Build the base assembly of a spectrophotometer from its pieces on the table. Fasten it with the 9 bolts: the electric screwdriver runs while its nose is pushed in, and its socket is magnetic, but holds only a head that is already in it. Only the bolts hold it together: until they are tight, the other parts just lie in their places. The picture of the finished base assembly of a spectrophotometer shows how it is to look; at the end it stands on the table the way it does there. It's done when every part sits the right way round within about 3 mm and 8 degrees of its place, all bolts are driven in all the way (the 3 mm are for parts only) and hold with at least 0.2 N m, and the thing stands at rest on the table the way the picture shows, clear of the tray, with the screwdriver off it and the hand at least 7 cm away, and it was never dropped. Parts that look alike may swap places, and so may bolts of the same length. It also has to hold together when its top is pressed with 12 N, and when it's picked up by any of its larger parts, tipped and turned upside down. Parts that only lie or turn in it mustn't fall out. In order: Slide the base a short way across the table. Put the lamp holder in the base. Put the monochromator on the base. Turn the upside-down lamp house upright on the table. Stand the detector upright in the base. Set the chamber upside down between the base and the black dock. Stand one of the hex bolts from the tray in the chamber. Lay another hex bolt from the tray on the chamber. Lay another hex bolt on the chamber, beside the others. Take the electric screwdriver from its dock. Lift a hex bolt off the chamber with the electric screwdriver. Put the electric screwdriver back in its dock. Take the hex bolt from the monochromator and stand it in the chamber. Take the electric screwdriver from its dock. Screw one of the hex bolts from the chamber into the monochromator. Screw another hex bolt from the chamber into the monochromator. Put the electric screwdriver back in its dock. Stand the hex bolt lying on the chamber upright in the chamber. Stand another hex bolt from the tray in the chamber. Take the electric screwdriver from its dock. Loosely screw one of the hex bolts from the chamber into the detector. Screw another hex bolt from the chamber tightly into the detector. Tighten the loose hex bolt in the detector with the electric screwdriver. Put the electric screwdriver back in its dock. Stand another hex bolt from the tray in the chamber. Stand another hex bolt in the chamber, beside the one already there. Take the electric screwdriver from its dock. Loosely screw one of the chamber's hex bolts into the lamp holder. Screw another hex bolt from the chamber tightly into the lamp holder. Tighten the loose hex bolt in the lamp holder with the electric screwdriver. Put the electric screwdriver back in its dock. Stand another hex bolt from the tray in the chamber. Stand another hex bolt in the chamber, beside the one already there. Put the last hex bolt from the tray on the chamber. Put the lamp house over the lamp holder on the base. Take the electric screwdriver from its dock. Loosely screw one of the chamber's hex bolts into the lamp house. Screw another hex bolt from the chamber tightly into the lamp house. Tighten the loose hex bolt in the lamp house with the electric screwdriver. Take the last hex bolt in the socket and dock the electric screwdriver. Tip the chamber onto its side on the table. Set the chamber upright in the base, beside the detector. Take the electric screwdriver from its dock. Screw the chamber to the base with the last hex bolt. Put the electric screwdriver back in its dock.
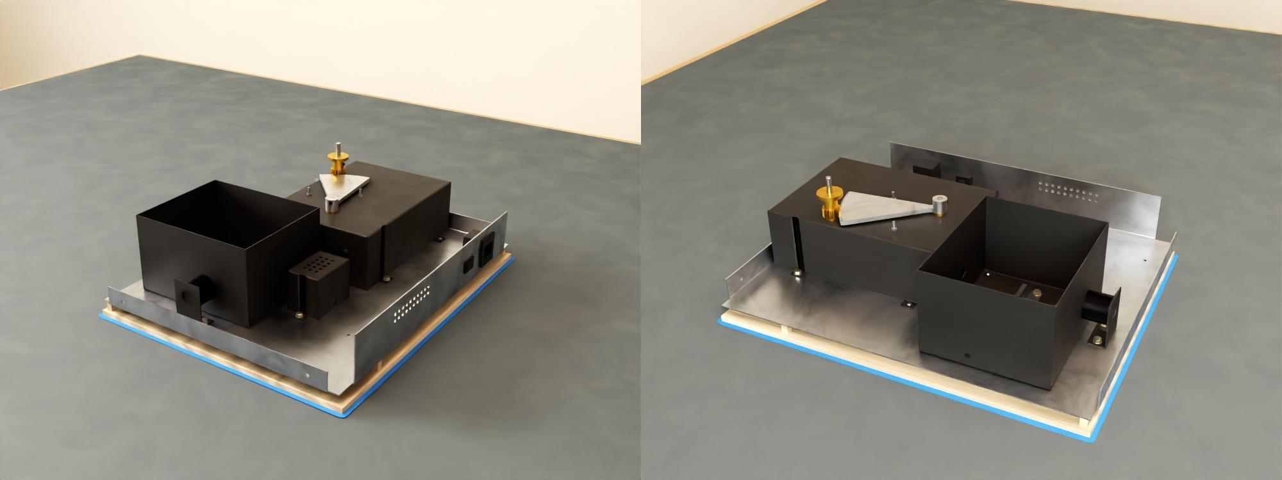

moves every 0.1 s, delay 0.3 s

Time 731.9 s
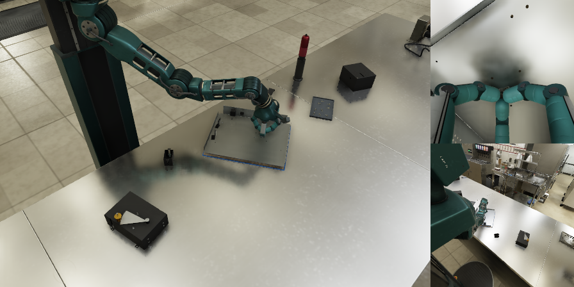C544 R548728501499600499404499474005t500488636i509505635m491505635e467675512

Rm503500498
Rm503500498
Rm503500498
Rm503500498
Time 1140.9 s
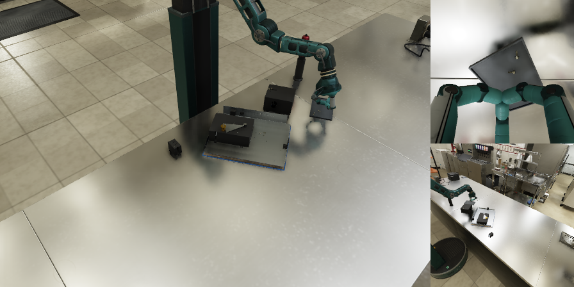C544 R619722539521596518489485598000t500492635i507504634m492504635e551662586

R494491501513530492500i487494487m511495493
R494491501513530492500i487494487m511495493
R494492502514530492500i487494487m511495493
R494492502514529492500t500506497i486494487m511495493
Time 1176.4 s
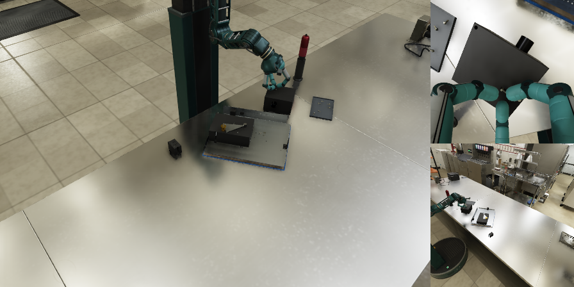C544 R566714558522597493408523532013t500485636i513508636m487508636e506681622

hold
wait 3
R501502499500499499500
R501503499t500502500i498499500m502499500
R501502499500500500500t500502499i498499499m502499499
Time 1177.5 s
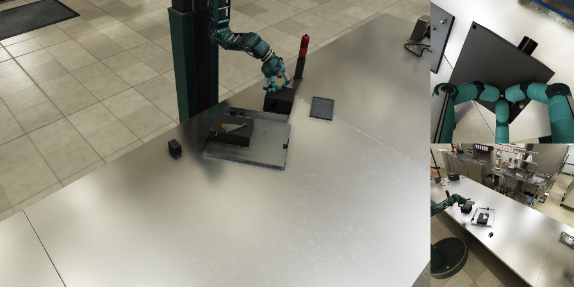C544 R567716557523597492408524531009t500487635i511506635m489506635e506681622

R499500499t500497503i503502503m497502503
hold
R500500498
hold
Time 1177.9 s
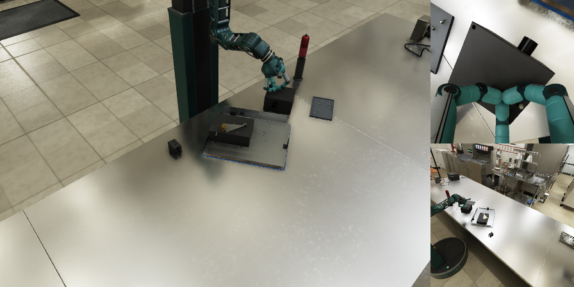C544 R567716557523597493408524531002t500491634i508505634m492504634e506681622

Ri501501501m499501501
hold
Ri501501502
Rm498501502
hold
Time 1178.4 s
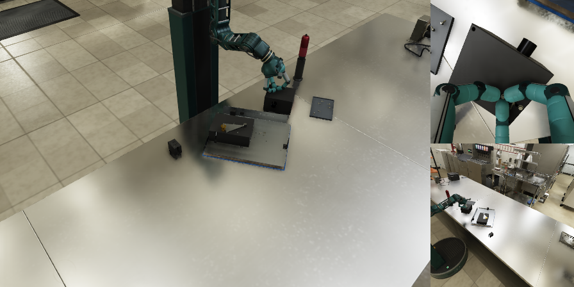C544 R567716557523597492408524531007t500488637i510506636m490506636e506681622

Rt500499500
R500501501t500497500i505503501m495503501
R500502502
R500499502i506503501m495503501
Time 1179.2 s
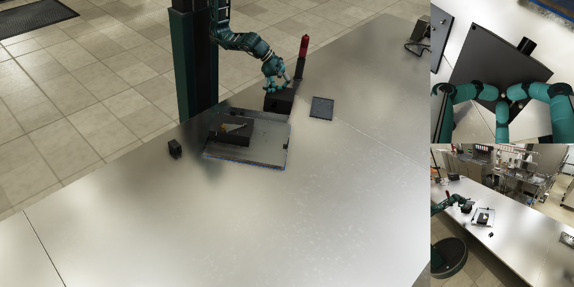C544 R567715557523597492408524531017t500485637i516509637m485509637e506681622

Ri498499499
R500498500
hold
hold
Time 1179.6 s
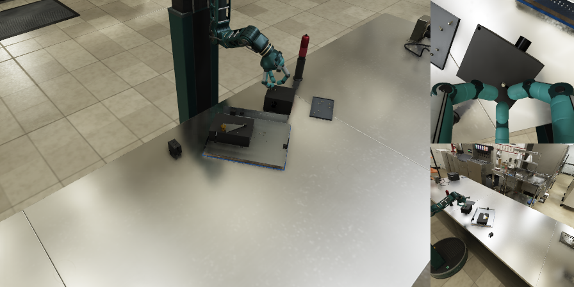C544 R565709558523597492408524531016t500484637i515509637m485508637e506681622

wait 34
R500498500
R500495500
R500491500
R500488500
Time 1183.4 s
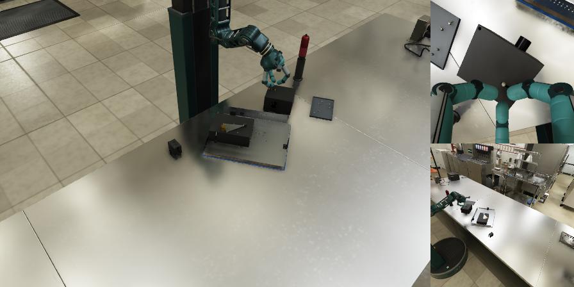C544 R565709558523597493408524531016t500484637i514508636m486508637e506681622

R500489500
R500494500
hold
R500500500
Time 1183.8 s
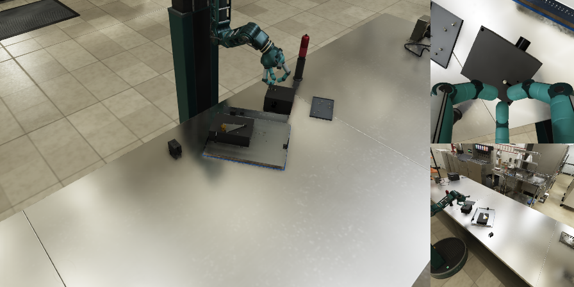C544 R565704558523597492408524531016t500484637i514508636m486508637e507681620

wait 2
Rt500493506i505503506m495503506
Rt500476515i522513516m478513516
Rt500452518i540523518m460523518
Rt500446510i550529510m450529510
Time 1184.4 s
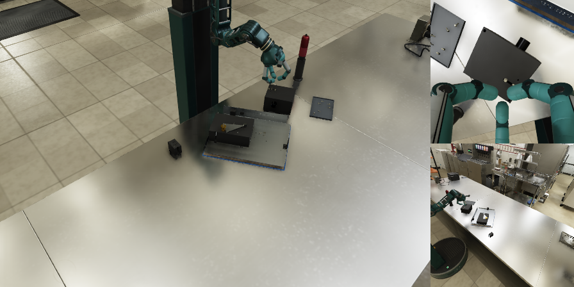C544 R565704558523597492408524531018t500483638i515509637m485509638e507681620

Rt500457502
Rt500475497i523513497m477513497
hold
hold
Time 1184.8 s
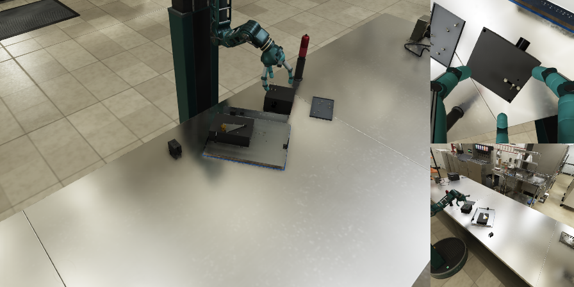C544 R565704558523597492408524531130t500426655i564537655m436537655e507681620

hold
hold
R500499500
R500495500e500495500
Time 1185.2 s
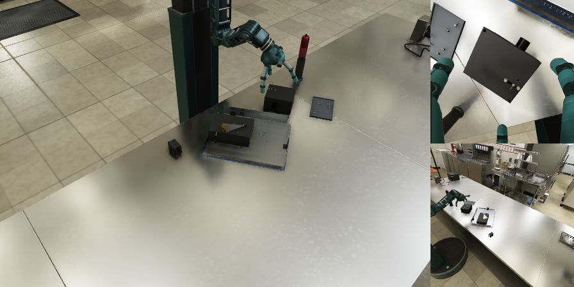C544 R565704558523597492408524531148t500416653i573542653m427542653e507681620

R500488500e500488500
R500481500e500480501
R500475500e500475501
R500471500e500470501
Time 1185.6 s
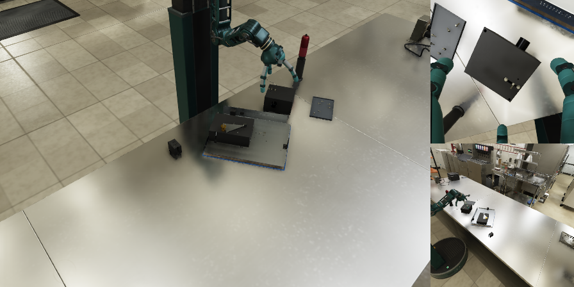C544 R565701558523597493408524531148t500415653i573542653m427542653e507679620

R500468500e499466501
R500467499e499462502
R500468499e498458503
R500471499e497456505
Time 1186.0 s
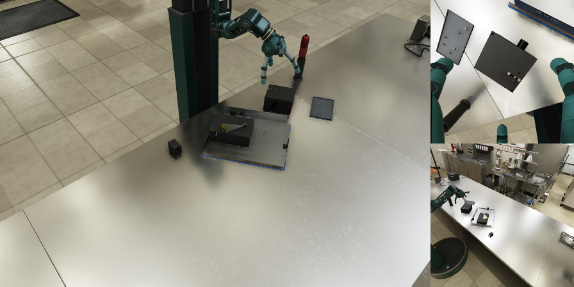C544 R565689558523597492408525531148t500415653i573542653m427542653e508669619

R500475500e496457506
R501481500e496461507
R501488500e496467507
Re496477506
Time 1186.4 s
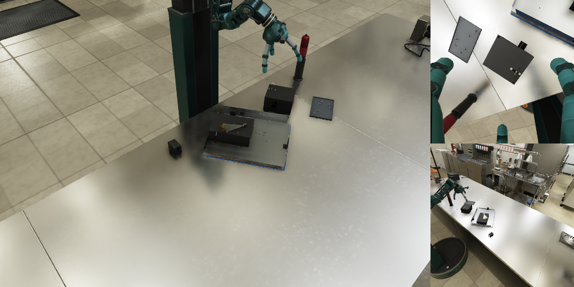C544 R565676558523597492408525531148t500415653i573542653m427542653e508659618

R500499499
hold
hold
hold
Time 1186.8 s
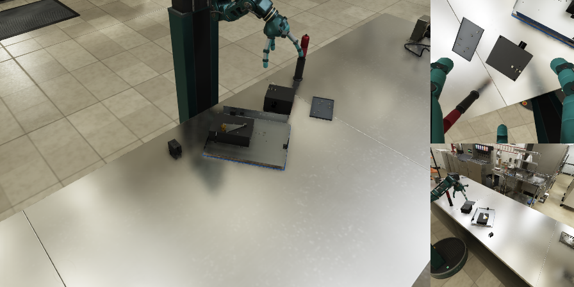C544 R565673558523597492408524531148t500415653i573542653m427542653e507650620

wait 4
R501499501t500503500i498499500m501499500
R505499507500497501500t500505500i496498500m504498500
R511498515500494502500t500507500i494497500m506497500
R519496524500490503500t500510500i491495500m509495500
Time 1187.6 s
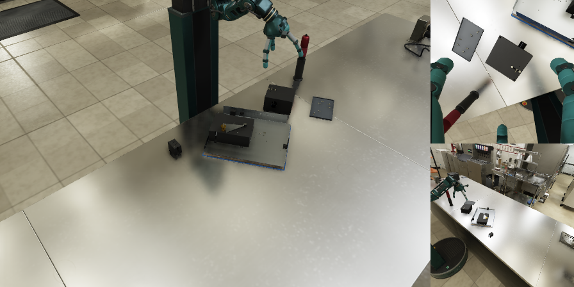C544 R565673558523597492408524531148t500415653i573542653m427542653e507651620

R525495532500486505500t500510499i491495499m509495499
R529495537500484506500t500508499i491495499m508495499
R531494539500483505500t500506500i491495500m509495500
R531494540500483505500t500505500i489494500m510494500
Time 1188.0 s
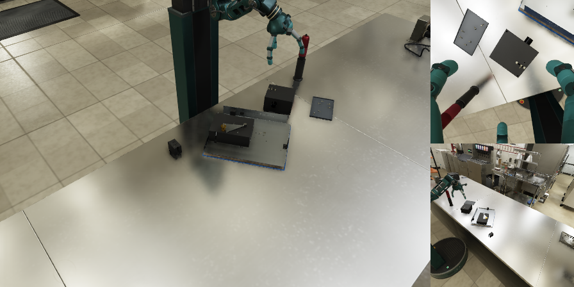C544 R571672566520598495404520520132t500426653i564537653m436537653e508651618

R531494541501483505500t500506500i489494500m510494500
R531494541501483505500t500507500i490494500m509495500
R531494541500484505500t500508500i490494500m510494500
R530494540500484505500t500508500i489494500m510494500
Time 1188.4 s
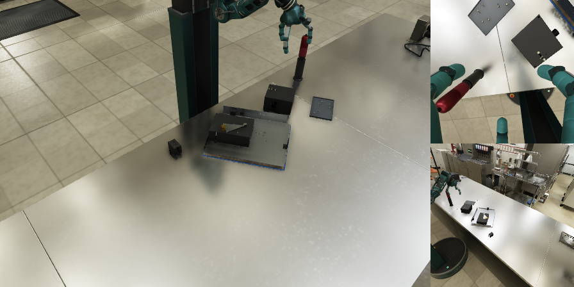C544 R585670582512599498401512496108t500434652i552530653m447531653e516650613

R528494537500485505500t500508500i490494500m510494500
R523495529500488504500t500509500i491495500m510494500
R516496521501491503500t500509500i496498500m505497500
R508498512t500512500i497498500m504497500
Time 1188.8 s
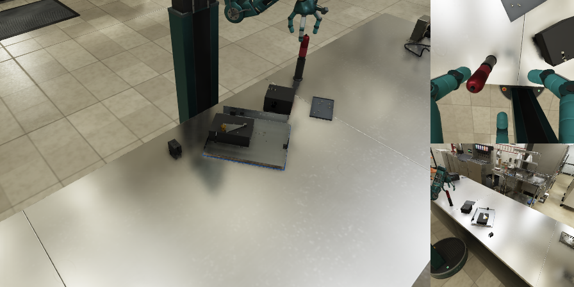C544 R598667600504600500404503472084t500443652i540523652m458524653e529648612

Rt500508500i499500500m501499500
Rt500505499i490494497m511494497
Rt500514496i479488492m522487492
Rt500521493i472484487m529484487
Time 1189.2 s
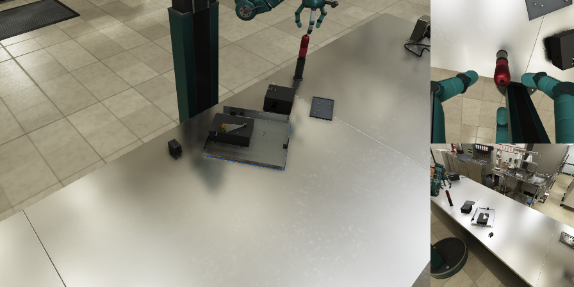C544 R604666607500600500408500462066t500456652i534520653m465520653e535646612

Rt500501501i507504502m492504502
hold
hold
hold
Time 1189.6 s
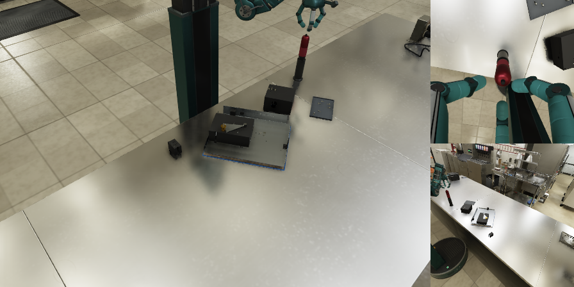C544 R604666607500600500408500462020t500473648i513507644m488507644e535646612

Ri503502501
hold
hold
hold
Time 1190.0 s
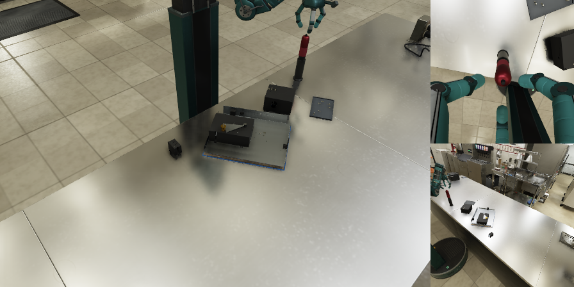C544 R604666607500600500408500462059t500462652i532519652m467519652e535646612

hold
R500504500
R499512501
R498522502
R498532502500499499500
R498540501
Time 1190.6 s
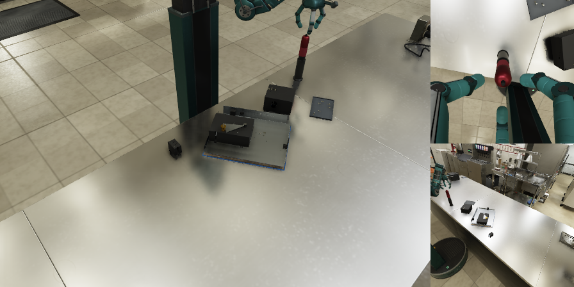C544 R604669607500600500408500462059t500462652i533519652m467519652e533647612

R498544500500500499500
R499542499
R500535499
R501525500
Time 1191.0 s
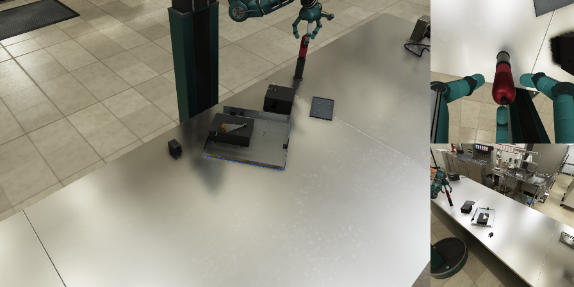C544 R603685608500600501408501461059t500462652i533519652m467519652e526649614

R501516500
R500509500
R500504500
hold
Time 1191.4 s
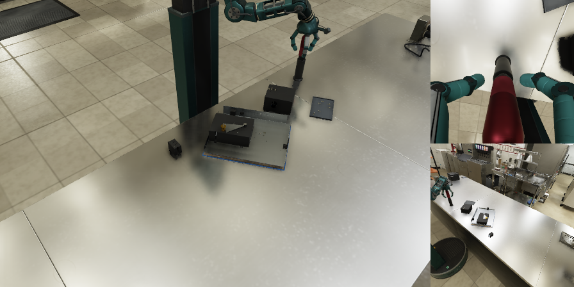C544 R603697608501600500408501461059t500462652i533519652m467519652e523649615

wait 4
R499501500
R499502500
R500502500
R500502500
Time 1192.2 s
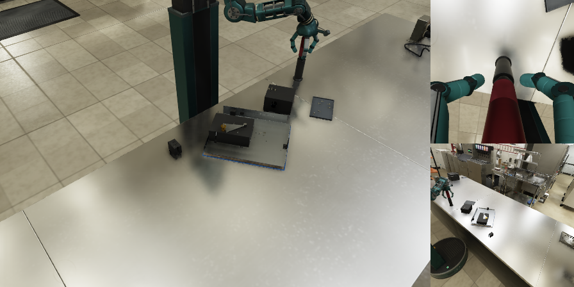C544 R603698608501600500408501461059t500462652i533519652m467519652e522650615

hold
R500502500
hold
R500502500
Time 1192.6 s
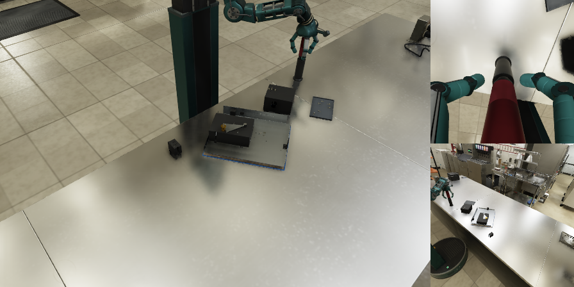C544 R603698608501600500408501461059t500462652i533519652m467519652e522650615

R500503500
R500503500
R500500500
hold
hold
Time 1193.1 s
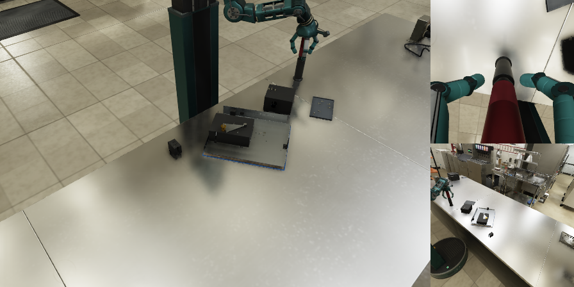C544 R603699608501600500408501461059t500462652i533519652m467519652e522649615

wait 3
Rt500501500i499500500m501500500
Rt500504500i496498500m504498500
hold
Rt500504500i496498500m504498500
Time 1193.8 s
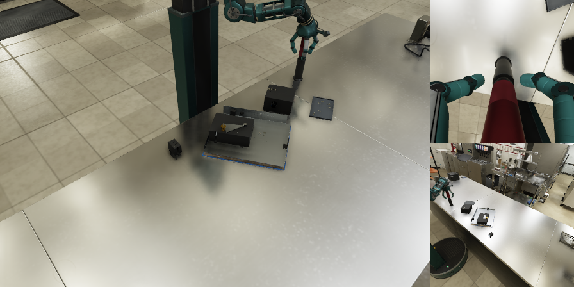C544 R603699608501600500408501461059t500462652i533519652m467519652e522650615

Rt500504500i496498500m504498500
Rt500504500i496498500m504498500
Rt500504500i496498500m504498500
Rt500504500i496498500m504498500
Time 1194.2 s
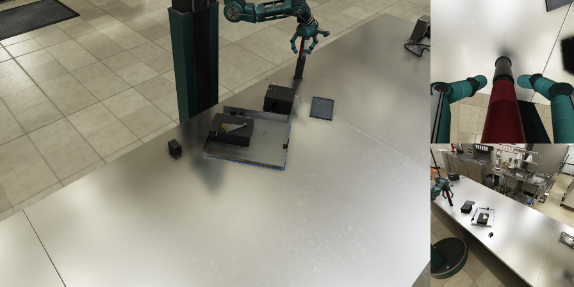C544 R603699608501600500408501461049t500467652i529517652m471517652e522649615

Rt500504500i496498500m504498500
Rt500504500i496498500m504498500
Rt500504500i496498500m504498500
Rt500504500i496498500m504498500
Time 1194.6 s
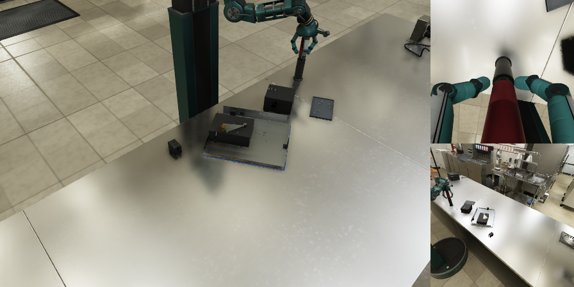C544 R603699608501600500408501461039t500472652i524514652m476514652e522649615

Rt500504500i501500500m504498500
Rt500504500m499500500
Rt500506497i489494495m509495496
Rt500516492i475486487m522488488
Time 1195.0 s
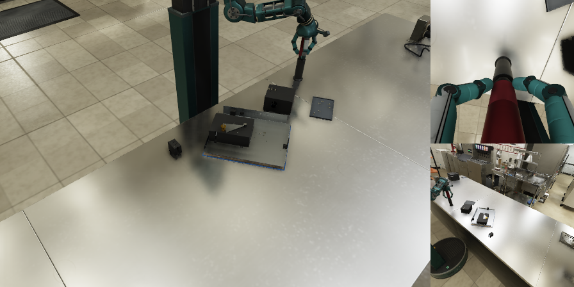C544 R603699608501600500408501461033t500477653i523513653m479512653e522649615

Rt500525486i465480477m532481478
Rt500525486m532482477
hold
Rm532482478
hold
Rm532482478
Rm532482478
Rm532482478
Rm532482478
Rm532482478
Rm532482478
Rm532483478
Rm532483478
Rm532483478
Rm532483478
Rm532483478
Rm532483478
Rm532483478
Rm532483478
Rm532483478
Rm532483478
Rm532483478
Ri467482478m532483478
Ri467482478m532483478
Ri466482478m532483478
Ri466482478m532483478
Ri466482478m532483478
Ri466482478m532483478
Ri466482478m532483478
Ri466482478m532483478
Ri466482478m532483478
Ri466482478m533483478
Ri466482478m533483478
Ri466482478m533484478
Rt500524487i466482478m533484478
Ri466482478m533484478
Ri466482478m533484478
Ri466482478m533484478
Ri466482478m533484478
Ri466482478m533484478
Ri466482478m533484478
Ri466482478m533484478
Ri466482478m533484478
Ri466482478m533484478
R499496500i466482478m533484478
R499491500i466482478m533484478
R499482500i466482478m533484478
R500473500i466482478m533484478
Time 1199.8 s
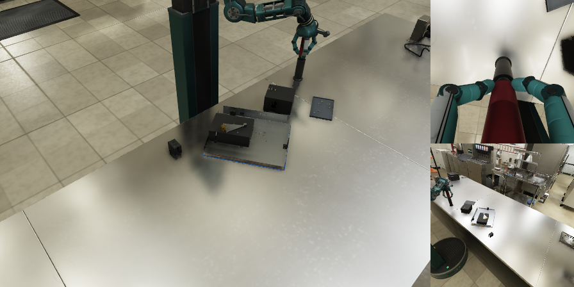C544 R603699608501600500408501461028t500479651i521512652m481511652e522650615

R501463500i466482478m533484478
R501455500i466483478m533484478
R501451500500500501500i466483478m533484478
R501452499500501502500i466483478m533484478
